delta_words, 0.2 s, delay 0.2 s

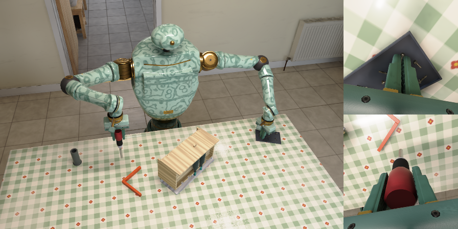R -243 1045 998, 0 100 0, -98 0 -18, 36. L 562 1303 1258, 0 100 0, -51 0 86, 2. Base. Camera 1318, 1 67 74, 100 -1 0

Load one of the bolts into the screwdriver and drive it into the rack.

R right 14 up 9 away 2 close 36 L right 1 up 8 near 1 tipaway 0 close 2 B500500500
